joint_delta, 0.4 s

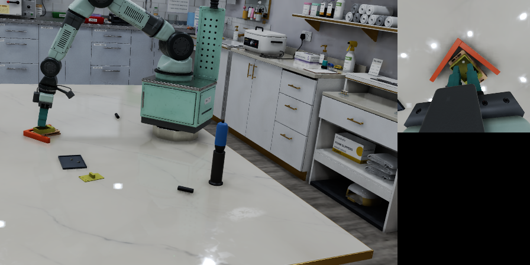R joints 44 56 -5 101 13 15 -8, 348 -418 53, 10 -12 -99, -78 -63 0, 17. Camera 1778 732 598, -90 -32 -29, -36 93 10

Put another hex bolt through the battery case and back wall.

R499497499499500504501529
